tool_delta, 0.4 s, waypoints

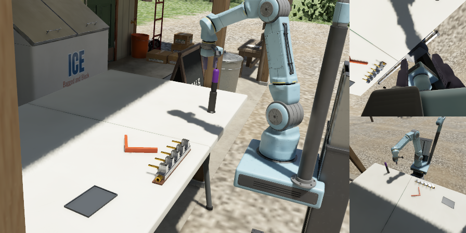R 183 426 1785, 2 100 5, 81 -5 58, 47. Base. Camera 720, 3 36 93, 100 -9 0

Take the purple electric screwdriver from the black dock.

R589625526504498465500
